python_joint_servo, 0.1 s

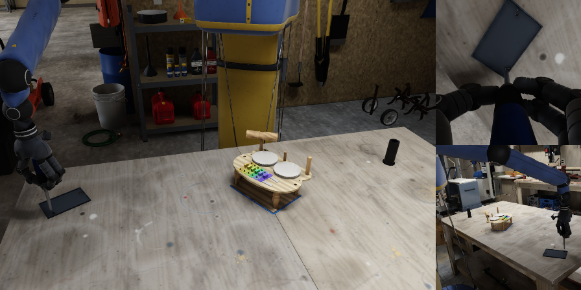R joints 77 36 -109 55 -61 8 24, 917 -440 122, 1 5 -100, 2 100 5, 13, tips 0 -21 157, 15 15 159, -15 15 159. Torso joints 947. Base. Camera 1640 344 793, -83 -24 -50, -28 96 0
arm.servo_j([1.352, 0.623, -1.901, 0.965, -1.063, 0.141, 0.423])
arm.gripper.move(0.013)
arm.move_thumb(0.000, -0.021, 0.157)
arm.move_index(0.015, 0.015, 0.159)
arm.move_middle(-0.015, 0.015, 0.159)
torso.move(0.947)
base.move(0.000, 0.000, 0.000)

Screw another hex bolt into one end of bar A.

arm.servo_j([1.347, 0.627, -1.900, 0.970, -1.059, 0.136, 0.425])
arm.gripper.move(0.001)
arm.move_thumb(0.000, -0.005, 0.149)
arm.move_index(0.015, 0.002, 0.153)
arm.move_middle(-0.015, 0.000, 0.151)
